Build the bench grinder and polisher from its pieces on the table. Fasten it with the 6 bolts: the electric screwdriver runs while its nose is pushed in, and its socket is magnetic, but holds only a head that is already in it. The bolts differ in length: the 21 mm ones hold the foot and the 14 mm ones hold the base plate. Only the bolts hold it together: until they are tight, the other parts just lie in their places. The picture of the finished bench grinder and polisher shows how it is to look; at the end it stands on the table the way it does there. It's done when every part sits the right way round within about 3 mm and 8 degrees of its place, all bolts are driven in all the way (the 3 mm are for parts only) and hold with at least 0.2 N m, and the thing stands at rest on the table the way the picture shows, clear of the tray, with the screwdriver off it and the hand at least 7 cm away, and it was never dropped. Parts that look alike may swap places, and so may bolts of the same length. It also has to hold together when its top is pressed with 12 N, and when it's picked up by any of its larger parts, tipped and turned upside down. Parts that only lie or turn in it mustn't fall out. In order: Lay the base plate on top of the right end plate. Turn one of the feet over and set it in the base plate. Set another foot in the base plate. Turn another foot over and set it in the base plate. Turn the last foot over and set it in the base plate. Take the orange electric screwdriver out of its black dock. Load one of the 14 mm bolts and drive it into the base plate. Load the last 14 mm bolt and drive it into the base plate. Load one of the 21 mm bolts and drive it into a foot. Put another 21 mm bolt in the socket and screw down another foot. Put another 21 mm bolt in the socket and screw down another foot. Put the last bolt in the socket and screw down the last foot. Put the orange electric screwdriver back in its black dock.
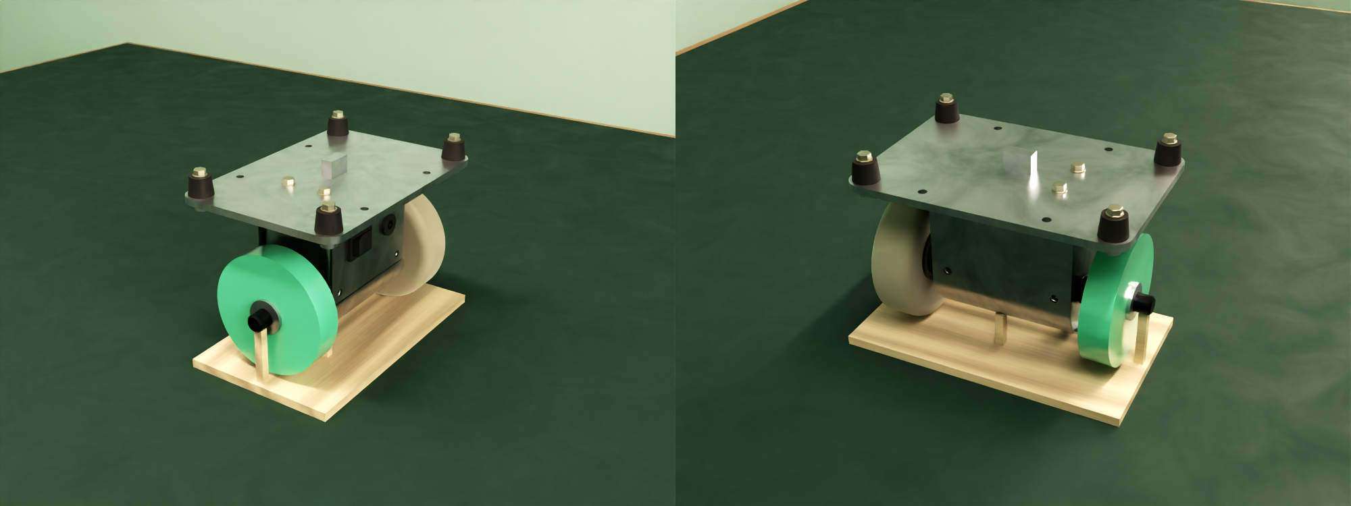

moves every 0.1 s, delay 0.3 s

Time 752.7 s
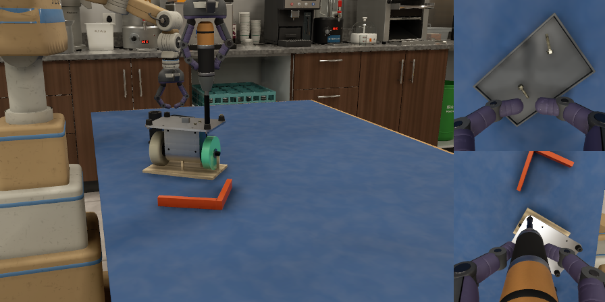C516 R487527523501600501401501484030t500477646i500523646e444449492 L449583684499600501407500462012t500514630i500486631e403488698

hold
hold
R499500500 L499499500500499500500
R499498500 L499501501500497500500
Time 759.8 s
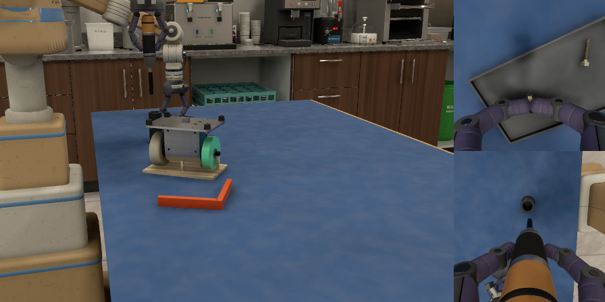C516 R442523612501600501401501484029t500477646i500523646e440436560 L452593686499600501421500439000t500509630i500494630e404498689

L497490499t500494497i500509494
L498491499i500510494
L498494499
hold
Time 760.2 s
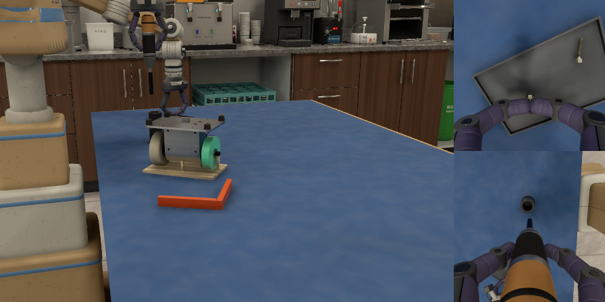C516 R442523612501600501401501484029t500477646i500523646e440436560 L451590686499600501421500439000t500508630i500494631e403497692

Lt500494496
hold
hold
hold
hold
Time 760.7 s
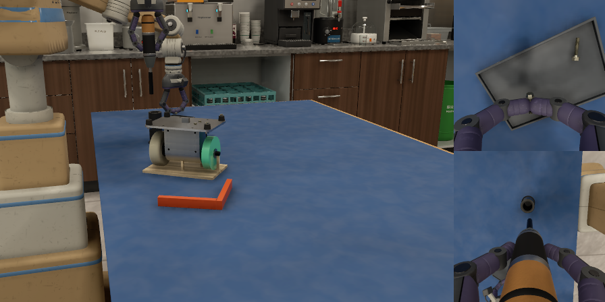C516 R442523612501600501401501484029t500477646i500523646e440436560 L451588686499600501421500439000t500508630i500494631e403496693

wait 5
Li500510493
hold
hold
hold
hold
L498497499
L498496499
L498492499
L497485498500501500500
L494478496500506500500
L488473492500514500500e496487518
L480473488500523500500e494481522
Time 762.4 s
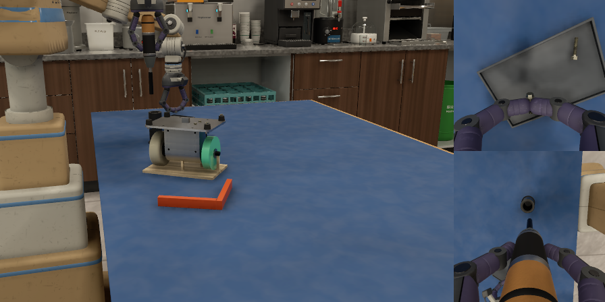C516 R442523612501600501401501484029t500477646i500523646e440436560 L451586686499600501421500439000t500508630i500494631e403495694

L472475484501532501500e494475522
L469479481500538501500e496471517
L465484480500542501500e497469514
L464488480499541501500t500495497e497474511
